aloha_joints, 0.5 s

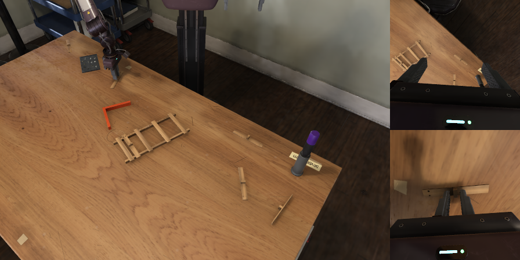R joints 80 94 -132 121 -42 -24 -153, 221 -379 28, 0 0 -100, 98 -18 0, 20. L joints -13 146 43 115 -75 55 152, 395 202 488, 0 0 -100, 0 100 0, 110. Torso joints 779. Base. Camera 1413 61 964, -66 -2 -75, -3 100 1
[-0.229, 2.551, 0.748, 1.999, -1.302, 0.961, 2.647, 1.00, 1.399, 1.636, -2.306, 2.120, -0.739, -0.415, -2.670, 0.18, 0.779, 0.000, 0.000, 0.000]

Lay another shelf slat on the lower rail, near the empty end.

[-0.228, 2.551, 0.748, 2.000, -1.302, 0.961, 2.647, 1.00, 1.376, 1.599, -2.323, 2.093, -0.690, -0.413, -2.670, 0.18, 0.779, 0.000, 0.000, 0.000]
